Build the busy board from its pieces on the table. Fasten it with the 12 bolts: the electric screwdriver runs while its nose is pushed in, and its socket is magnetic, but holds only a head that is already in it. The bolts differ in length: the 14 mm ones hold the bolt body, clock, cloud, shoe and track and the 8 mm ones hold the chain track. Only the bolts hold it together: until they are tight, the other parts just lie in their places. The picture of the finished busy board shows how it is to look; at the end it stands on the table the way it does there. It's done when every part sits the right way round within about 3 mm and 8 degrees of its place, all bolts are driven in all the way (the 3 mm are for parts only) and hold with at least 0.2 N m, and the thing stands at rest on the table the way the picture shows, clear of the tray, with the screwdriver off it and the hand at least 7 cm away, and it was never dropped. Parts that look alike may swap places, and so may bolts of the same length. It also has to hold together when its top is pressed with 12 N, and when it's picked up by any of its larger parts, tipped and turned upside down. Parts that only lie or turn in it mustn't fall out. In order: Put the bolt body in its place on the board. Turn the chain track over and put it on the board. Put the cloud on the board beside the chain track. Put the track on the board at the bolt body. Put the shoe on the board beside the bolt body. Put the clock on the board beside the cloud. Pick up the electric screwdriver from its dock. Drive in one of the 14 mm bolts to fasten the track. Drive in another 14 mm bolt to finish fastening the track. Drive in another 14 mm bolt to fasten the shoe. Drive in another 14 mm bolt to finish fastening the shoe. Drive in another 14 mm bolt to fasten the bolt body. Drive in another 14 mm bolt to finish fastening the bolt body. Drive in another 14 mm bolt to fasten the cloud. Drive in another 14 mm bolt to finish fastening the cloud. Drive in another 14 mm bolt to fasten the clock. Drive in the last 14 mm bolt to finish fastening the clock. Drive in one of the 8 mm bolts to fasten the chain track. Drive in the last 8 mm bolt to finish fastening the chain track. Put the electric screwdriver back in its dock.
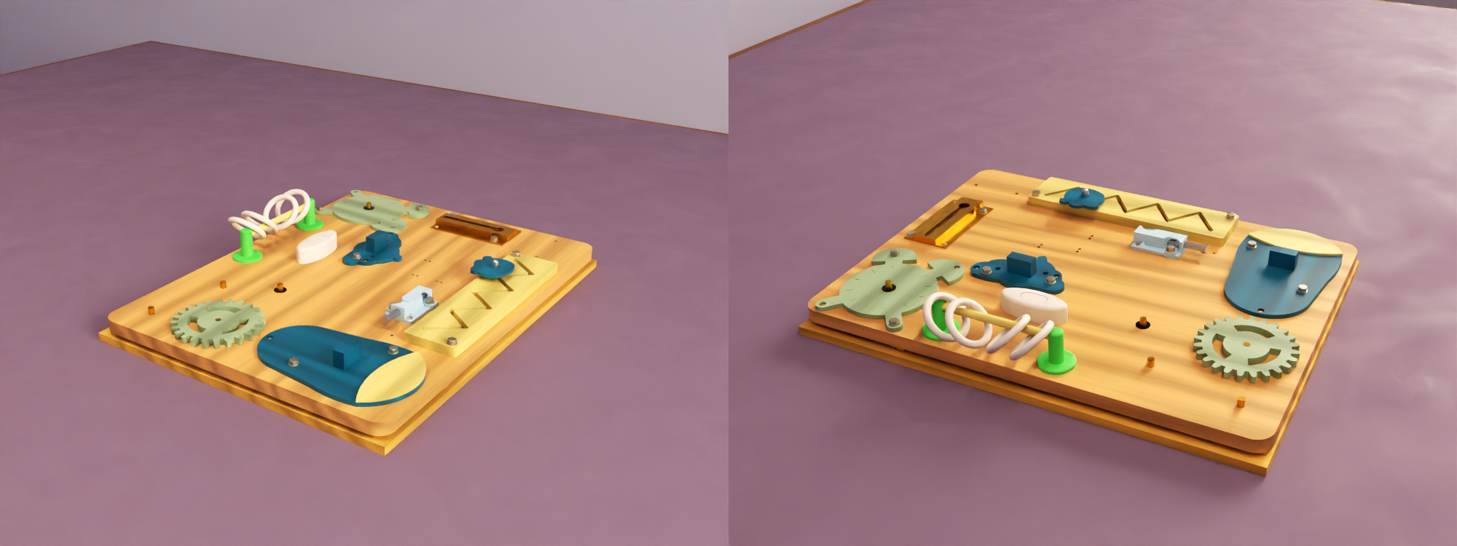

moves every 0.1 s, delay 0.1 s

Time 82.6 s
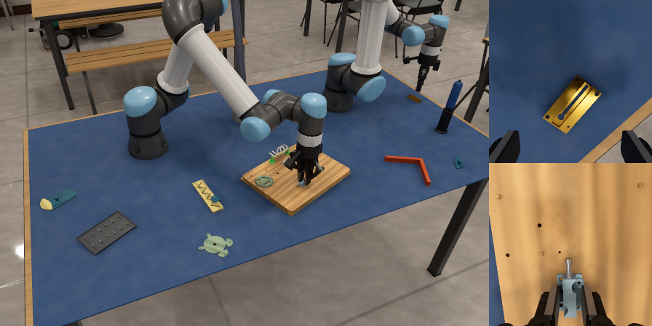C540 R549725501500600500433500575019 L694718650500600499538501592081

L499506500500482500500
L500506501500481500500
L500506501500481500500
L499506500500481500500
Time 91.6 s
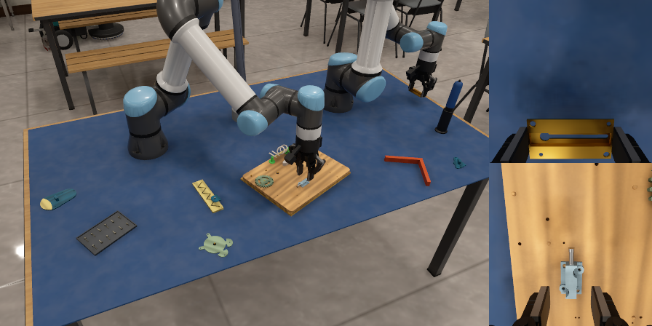C540 R550718501506600498431505572036 L693722649498600499454500589066

R505482505497490486500 L496449483494501512500
R506483506497490486500 L495450476493500514500
R506482507497489486500 L494453469492500515500
R506482508498489485500 L492459463492501515500
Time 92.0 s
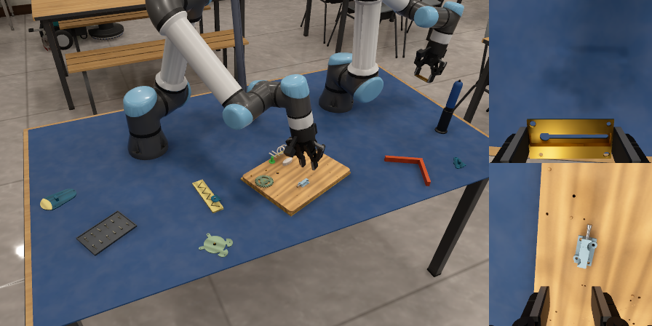C540 R552710504526596496423524560036 L691701641482598492454499589066

R506484509498489485500 L491465460492501515500
R506484510497489485500 L490470458492500515500
R507484511497490485500 L489474457492500515500
R508485511498490485500 L488477454492500515500
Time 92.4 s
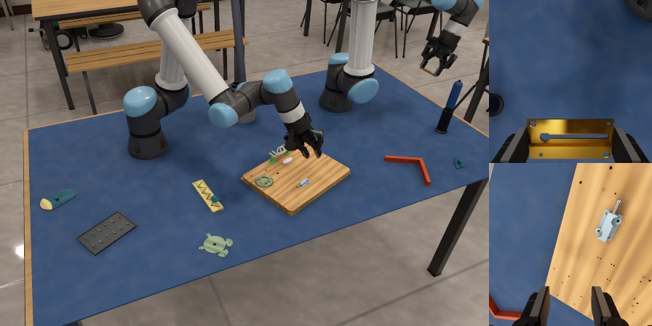C540 R555702508548588497422544545036 L687686623462591483455498590066

R509485510498489486500 L486479453492500514500
R509485509498489486500 L483481452492500514500
R509485510498489485500 L481482452492500515500
R510484510498489485500 L478485452492500515500
